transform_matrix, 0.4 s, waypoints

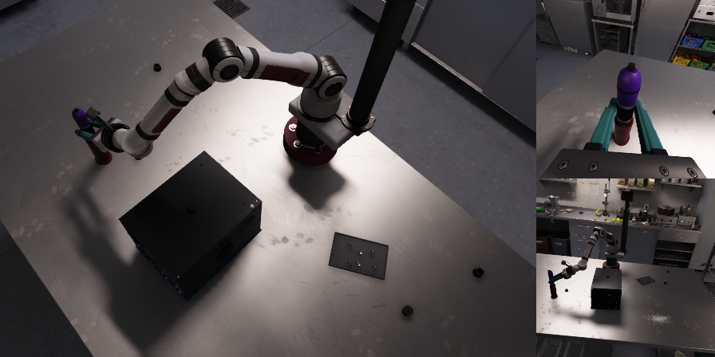R 499 -364 148, 20 -86 -47, -97 -23 0, 30. Camera 618 413 1078, -35 -33 -88, -73 68 4
matrix: 0.112 -0.973 0.200 0.499 -0.461 -0.229 -0.857 -0.364 0.880 0.004 -0.475 0.148; gripper: 0.030

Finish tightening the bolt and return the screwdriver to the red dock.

matrix: 0.112 -0.973 0.200 0.500 -0.461 -0.229 -0.857 -0.365 0.880 0.004 -0.475 0.148; gripper: 0.058
